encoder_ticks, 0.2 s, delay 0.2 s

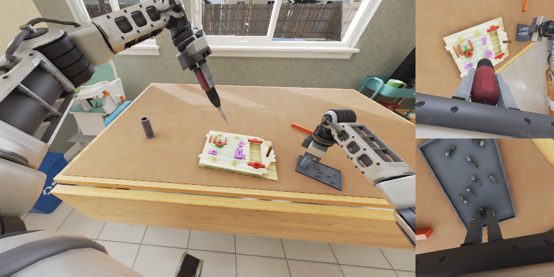R joints 59 19 -44 54 -134 97 133, 578 -224 15, 0 0 -100, -92 39 0, 10. L joints 105 36 -90 59 -57 90 2, 560 186 282, 1 -49 -87, -42 -79 45, 34. Torso joints 339. Base. Head 20 42. Camera 119 28 459, 70 25 -67, 34 -94 0
2724,2269,1548,2667,528,3157,3560,10,3238,2460,1021,2719,1395,3074,2071,34,339,0,0,2048,2271,2525

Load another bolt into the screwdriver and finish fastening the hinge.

2722,2268,1547,2663,527,3152,3558,0,3238,2459,1021,2716,1397,3076,2070,0,339,0,0,2048,2271,2525
